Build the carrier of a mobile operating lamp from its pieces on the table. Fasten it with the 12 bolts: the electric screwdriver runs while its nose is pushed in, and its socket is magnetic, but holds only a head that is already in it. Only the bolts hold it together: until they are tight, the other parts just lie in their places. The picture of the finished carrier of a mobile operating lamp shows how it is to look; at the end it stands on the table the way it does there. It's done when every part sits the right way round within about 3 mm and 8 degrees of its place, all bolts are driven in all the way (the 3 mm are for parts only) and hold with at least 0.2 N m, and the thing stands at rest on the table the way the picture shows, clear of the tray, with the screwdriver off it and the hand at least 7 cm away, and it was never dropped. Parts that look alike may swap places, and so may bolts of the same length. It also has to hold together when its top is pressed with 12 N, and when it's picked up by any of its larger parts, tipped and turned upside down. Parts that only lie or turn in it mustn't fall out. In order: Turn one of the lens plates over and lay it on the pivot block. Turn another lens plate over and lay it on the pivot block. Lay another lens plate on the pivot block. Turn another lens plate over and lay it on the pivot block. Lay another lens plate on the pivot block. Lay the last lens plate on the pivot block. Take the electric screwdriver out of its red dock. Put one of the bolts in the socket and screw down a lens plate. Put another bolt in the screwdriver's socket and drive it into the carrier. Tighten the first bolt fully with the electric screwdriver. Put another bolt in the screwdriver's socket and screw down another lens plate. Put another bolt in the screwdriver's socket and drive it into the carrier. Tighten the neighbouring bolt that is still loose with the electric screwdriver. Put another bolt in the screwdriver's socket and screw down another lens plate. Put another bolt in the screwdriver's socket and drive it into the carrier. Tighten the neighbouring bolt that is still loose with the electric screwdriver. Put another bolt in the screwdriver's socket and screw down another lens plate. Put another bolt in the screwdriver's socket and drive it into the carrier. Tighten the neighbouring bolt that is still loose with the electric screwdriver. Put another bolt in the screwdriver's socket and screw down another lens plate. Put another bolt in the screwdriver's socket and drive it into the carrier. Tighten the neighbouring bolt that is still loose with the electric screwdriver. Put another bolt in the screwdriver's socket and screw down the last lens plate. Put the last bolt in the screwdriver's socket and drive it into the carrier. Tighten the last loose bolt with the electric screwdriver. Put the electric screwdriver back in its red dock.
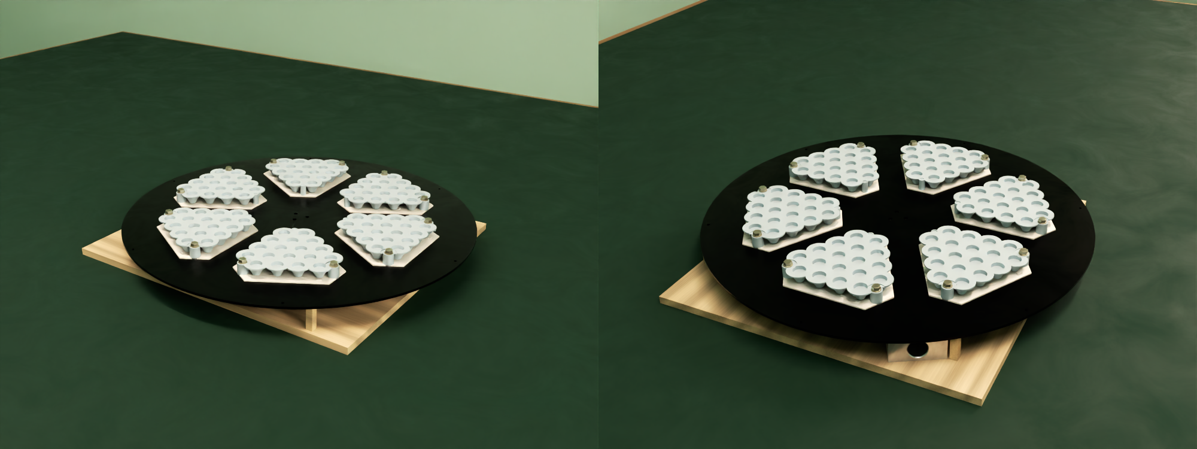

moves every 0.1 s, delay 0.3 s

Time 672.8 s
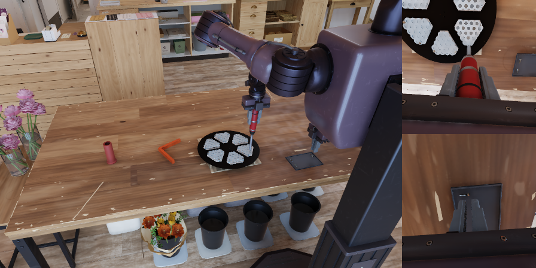C535 R635707517500600500528500404008e699609489 L557664513500600500598500520029e509553473

hold
hold
hold
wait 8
R499505499500497500500 L500500498
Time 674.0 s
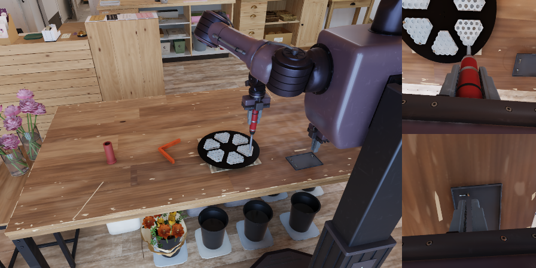C535 R635707517500600500528500404008e699609489 L557664513500600500598500520029e509553473

R498512500500493500500 L499503498
R498514500500493500500 L499504498
R499512499 L499504499
R501509499501499500500
R501506498 L500501498
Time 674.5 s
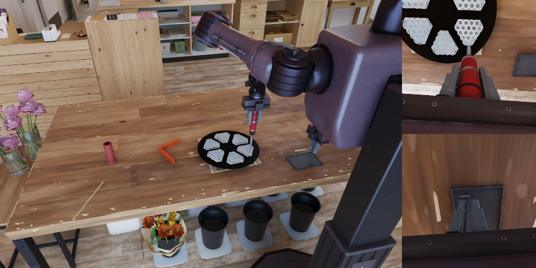C535 R635709517500600500531500405008e697610489 L557664512500600500598500520029e509554474

R501503497 L500501498
R501503498 L500501498
hold
R500501499
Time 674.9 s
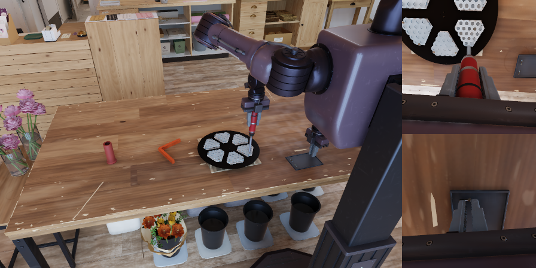C535 R635714517500600500536500407008e696611488 L556667512500600500598500520029e509555474

R500501499500500500492
R500500499
hold
hold
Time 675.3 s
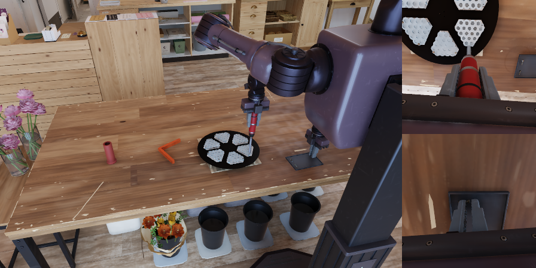C535 R635715517500600501536500407008e696612488 L556667512500600500598500520029e509555474

hold
hold
hold
hold
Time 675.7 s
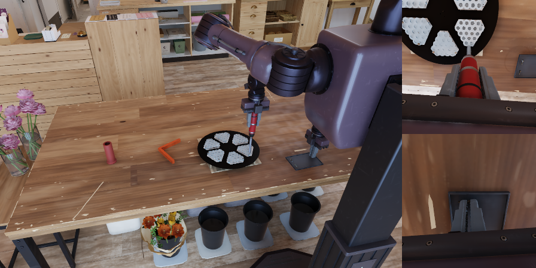C535 R635716517500600500536500407004e696612488 L556667512500600500598500520029e509555474

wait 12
L501499499
L501501499
L501502499
L501502499
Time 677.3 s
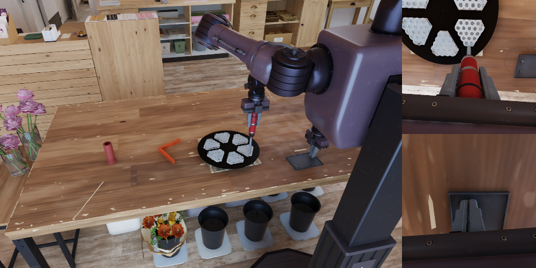C535 R635716517500600500536500407002e696612488 L556667512500600500598500520029e509555474

L501501498
L500501498
hold
L499500499
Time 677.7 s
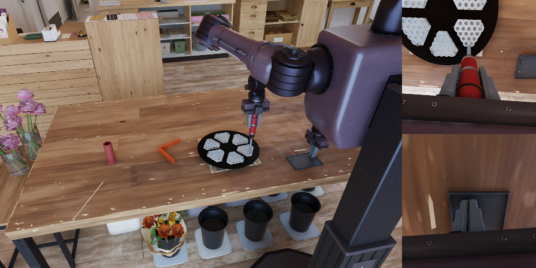C535 R635716517500600500536500407002e696612488 L557668512500600500598500520029e509556474

L499501499
hold
hold
hold
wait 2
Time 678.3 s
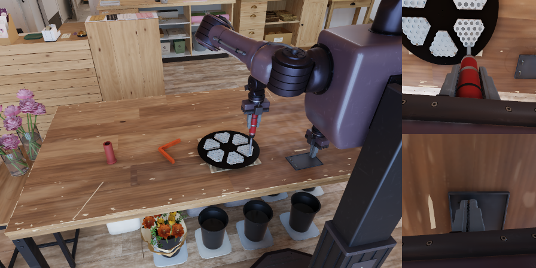C535 R635716517500600500536500407002e696612488 L557669512500600500598500520029e509556474

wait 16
L498501499
L497501499
L496500500
hold
hold
L499500499
hold
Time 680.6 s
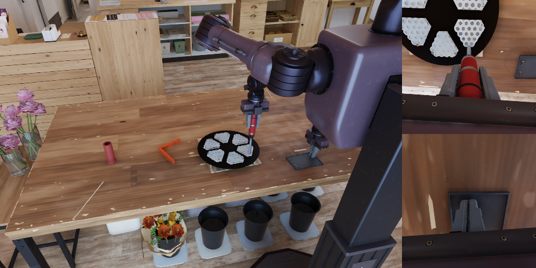C535 R635716517500600500536500407002e696612488 L556669513500600500598500520029e509556474

hold
L500500498
L501500498
L501499498
hold
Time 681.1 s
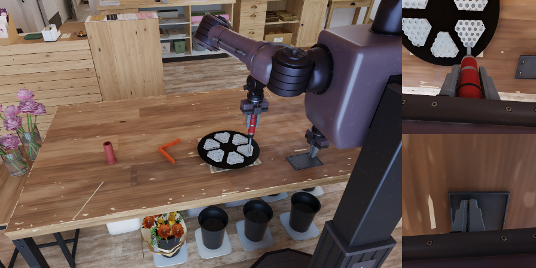C535 R635716517500600500536500407002e696612488 L556669513500600500598500520029e509556474

hold
hold
hold
hold
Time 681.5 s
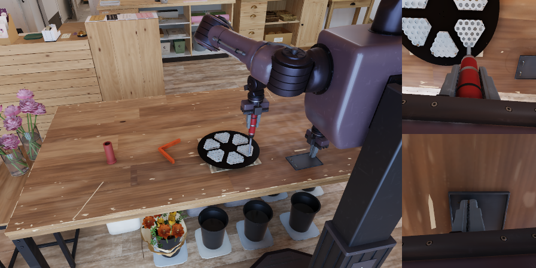C535 R635716517500600500536500407002e696612488 L556669512500600501598500520029e509556474

hold
hold
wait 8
R500496499 L500501499
R499492498 L501502499
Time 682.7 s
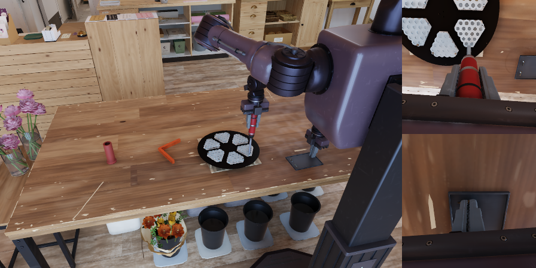C535 R635716517500600500536500407002e696612488 L556669512500600500598500520029e509556474

R496492496 L500503498
R492495494 L500504498
R492500495
R495505496
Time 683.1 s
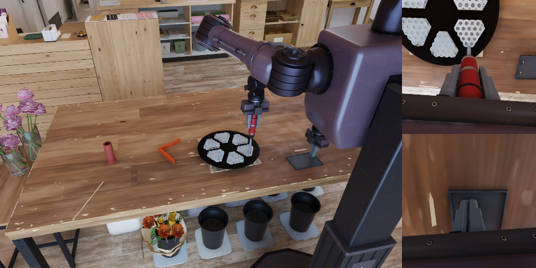C535 R635714516500600500536500407002e696611488 L556669512500600500598500520029e509556474

R498506497
R500504499 L499503498
hold
R500500499500500500515
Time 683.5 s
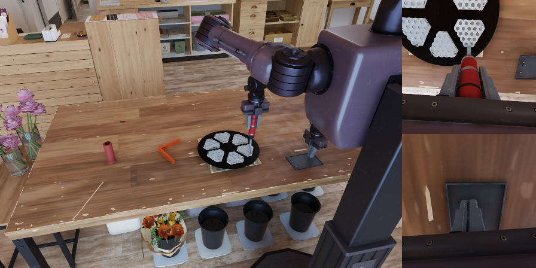C535 R632714515500600500536500407002e695612488 L556670512500600500598500520029e509557474

R500500499500500500507
R500500499 L500503498
hold
hold
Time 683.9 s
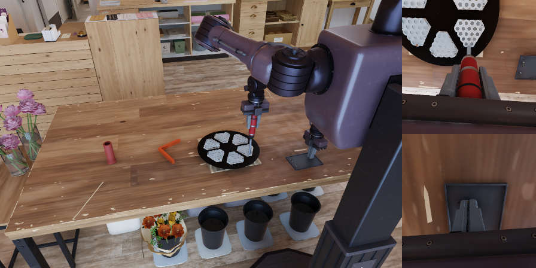C535 R632715515500600500536500407002e694613488 L556670512500600501598500520029e509557474

hold
hold
hold
hold
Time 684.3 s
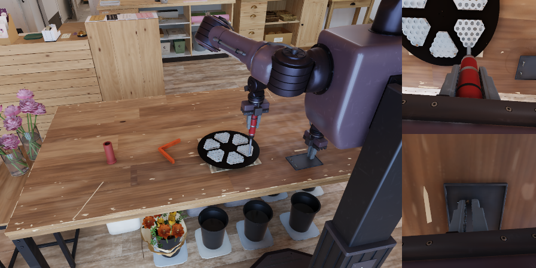C535 R632716515500600500536500407009e694613488 L556670512500600501598500520029e509557474

R501493499
R501485500
R500484501500507500500
R500489502500516500500
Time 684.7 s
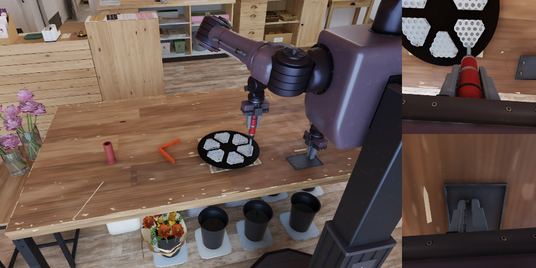C535 R632715515500600500536500407009e694613488 L556670512500600501598500520029e509557474

R500494501500521500500
R499496501500523500500
R499497500500523500500
R500498500500524500500
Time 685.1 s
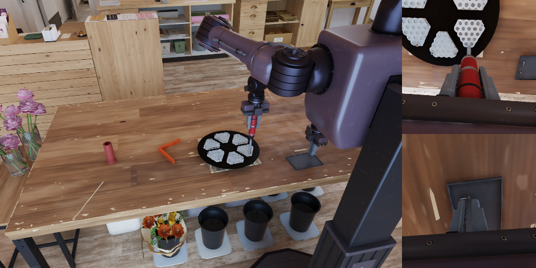C535 R632710516500600500520500402009e696612488 L556670512500600501598500520029e509557474

R499498501500524500500
R499499501500523500500e496502499
R499498502500524500500
R499498502500524500500
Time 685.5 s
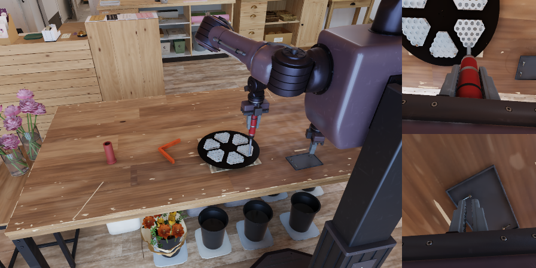C535 R632709516500600500483500401009e696614486 L556670512500600501598500520029e509557474

R499498501500523500500
R499498501500524500500
R500498502500524500500
R500498501500524500500
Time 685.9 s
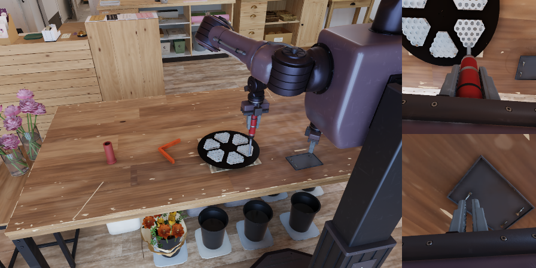C535 R632708517500600500452500412009e695615485 L556670512500600501598500520029e509557474

R499497501500523500500
R500498502500523500500
R500498502500520500500
R499498501500515500500
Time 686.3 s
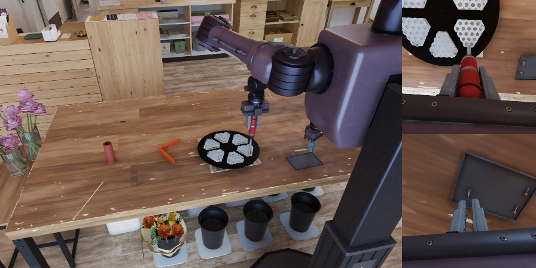C535 R631707518499600500421500439009e694617483 L556670512500600501598500520029e509557474

R500499500500509500500
R500499499
hold
hold
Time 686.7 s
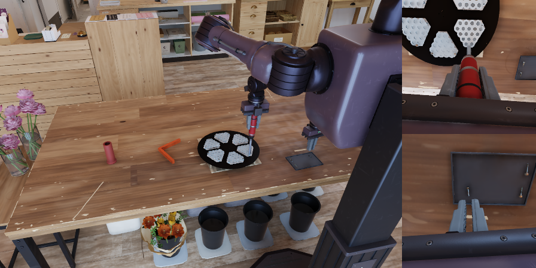C535 R631707519499600500407499463009e693619481 L556670512500600501598500520029e509557474

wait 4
L500500498499498500500
L500498499499495500500
L500498498500496500500
L500497498
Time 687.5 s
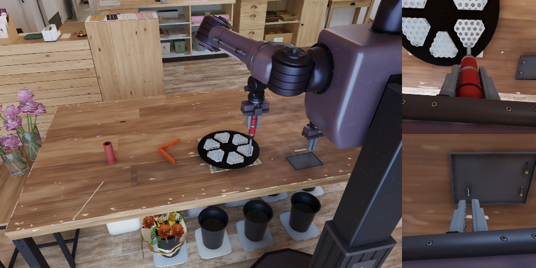C535 R631707519499600500407499464009e693619481 L556670512500600501598500521029e509557474

L500496498
L499495498
L499494498
L500495499
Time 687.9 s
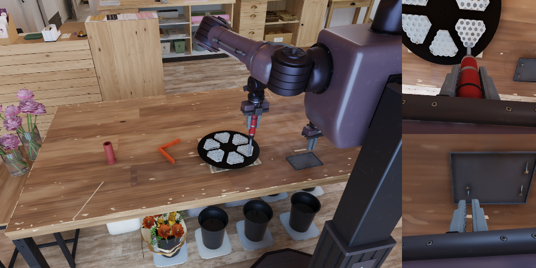C535 R631707519499600500407499464009e694619481 L556670512500600501597500525029e509557474

L501496500
hold
L500499499
hold
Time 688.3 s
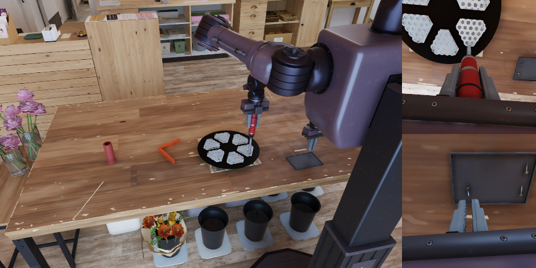C535 R631707519499600500407499464009e694619481 L556668512500600500597500525029e508556474

hold
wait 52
R500502499 L501494499
R501507498 L501483500
R502512497501499500500 L504471501e503483499
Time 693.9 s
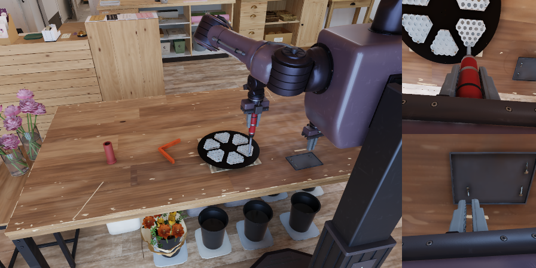C535 R631707519499600500407499464009e694619481 L556668512500600500597500525029e508556474

R502513498 L511461502500502500500
R502512499500499500500 L517457503500503500500
R500509499 L519457503500502500500
R500507500 L517462503500502500500
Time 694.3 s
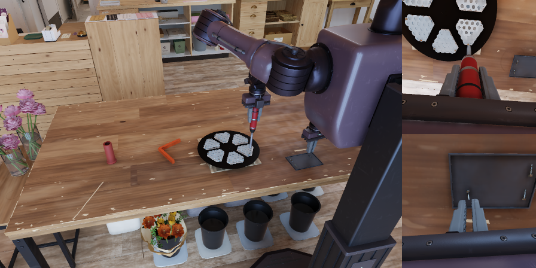C535 R632711519500600500407500463009e693620480 L557659513500600500597500525029e508552473

R500505499 L512472502499502500500
R500504498 L507482501
R500504498 L503491500500501500500
R500503499
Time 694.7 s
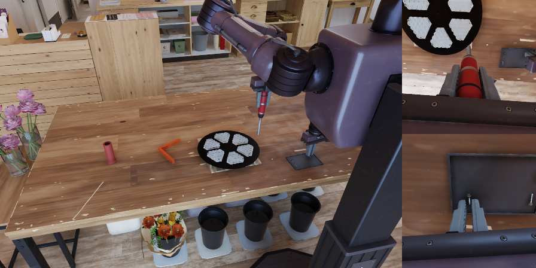C535 R632715519500600500407500462009e692621480 L565642515500600500598500521029e511543473

R499501499
R499500498
R500500498500500500491
hold
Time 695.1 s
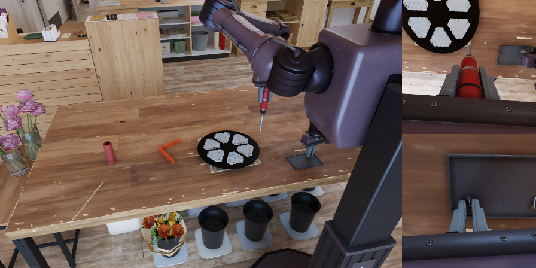C535 R632717519500600500407500462009e692621480 L566639515500600500598500520029e513541473

hold
hold
hold
hold
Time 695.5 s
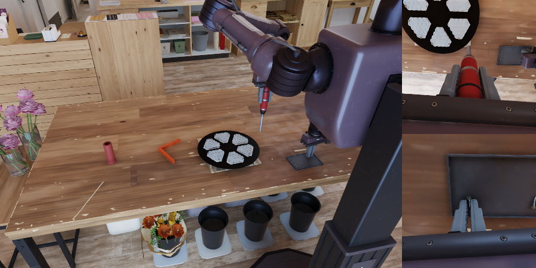C535 R632717519500600500407500462005e692621480 L566639515500600500598500520029e513541473

hold
hold
hold
hold
hold
hold
R500500499
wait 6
R500496499
R499485498500499500500
R497477499500493502500
R494479500500481506500
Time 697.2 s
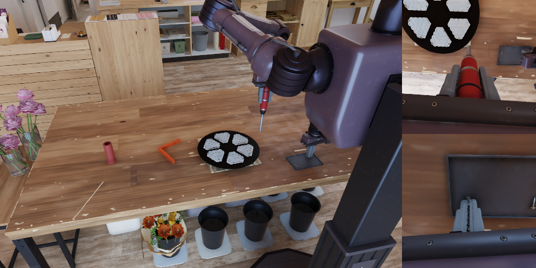C535 R632717518500600500407500462002e692621480 L566639515500600500598500520029e513541473

R492484499500471509500
R490490500501467511500e510489508
R489494500502465512500
R488495500504465513500
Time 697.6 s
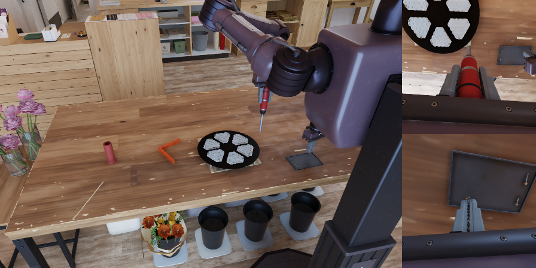C535 R630709518493600499417494444002e695619480 L566639515500600500598500520029e513541473

R488495500506465513500
R488494500508465513500
R488494500509466513500
R488494499510466514500
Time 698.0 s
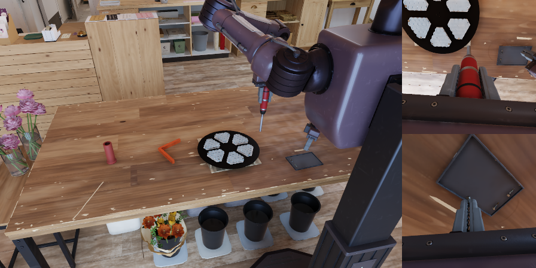C535 R625706518477597495460486410002e700615482 L566639515500600500598500520029e512541473

R488493500511467514500
R488494500513468514500
R488494500515468515500
R489494499516469515500
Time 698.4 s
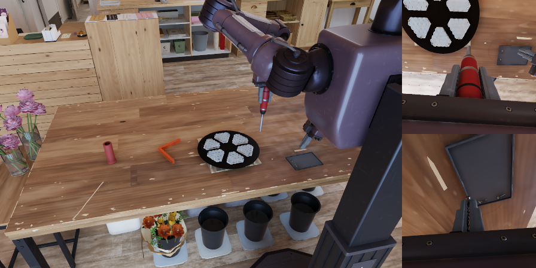C535 R619704519460591492514497401002e702612483 L566639515500600500598500520029e512541473

R489494500517470515500
R489494499518471515500
R489493499520472515500
R489493500521473516500
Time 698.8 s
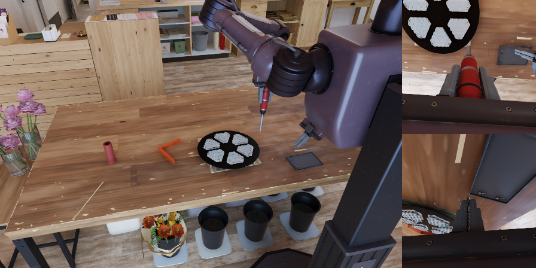C535 R614701519445583488556526421002e704610484 L566639515500600500598500520029e512541473

R489493500522474516500
R488493500523475517500
R488493500524476517500
R488494500526478517500
